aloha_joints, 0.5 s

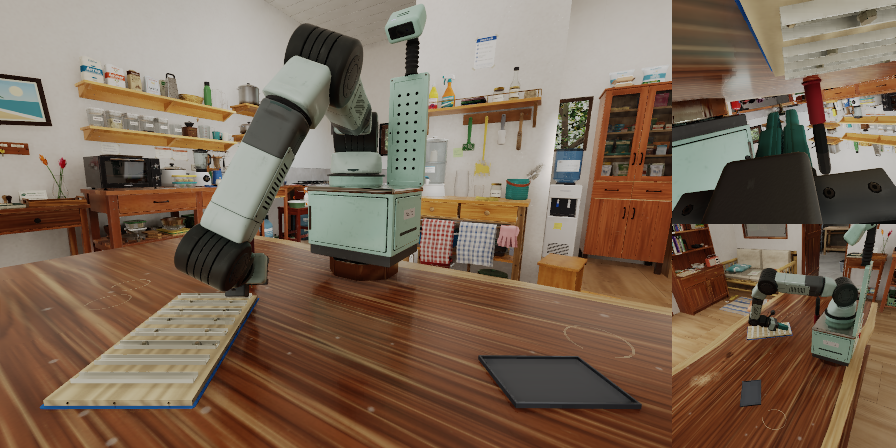R joints -25 76 -22 85 -6 79 -26, 349 -67 65, -71 -55 -43, 61 -79 0, 6. Camera 739 405 270, -82 -55 -16, -56 83 1
[-0.428, 1.329, -0.383, 1.482, -0.112, 1.385, -0.456, 0.07]

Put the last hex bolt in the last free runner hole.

[-0.331, 1.468, -0.409, 1.336, -0.143, 1.477, -0.483, 0.04]
